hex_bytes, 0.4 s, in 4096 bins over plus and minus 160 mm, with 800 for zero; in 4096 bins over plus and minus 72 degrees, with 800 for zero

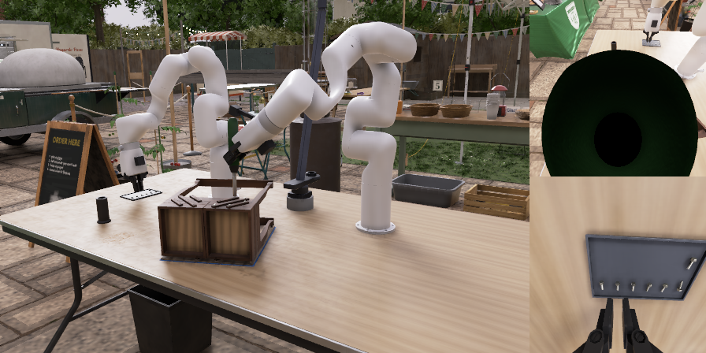R -532 489 1929, 15 98 -12, 62 0 78, 11. L -87 256 1330, -64 63 44, 57 0 82, 29. Camera 544, -1 23 97, 100 3 0

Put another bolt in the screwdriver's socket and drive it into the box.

8047F6847800800800DF27F87FF808800800800FFF
